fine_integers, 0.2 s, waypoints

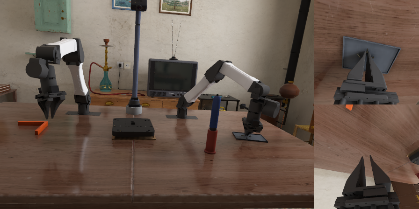R 471 -344 105, 22 19 -96, -68 74 -1, 18. L 361 572 16, -14 4 -99, 20 98 1, 6. Camera 1360 -9 386, -97 11 -23, 10 99 7
47135,-34355,10532,-10423,26645,1353,1817,36072,57187,1618,-2989,-29870,-346,622

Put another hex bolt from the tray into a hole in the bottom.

47115,-34351,10550,-10572,26608,1323,1817,35875,57041,1879,-3002,-29879,-444,466
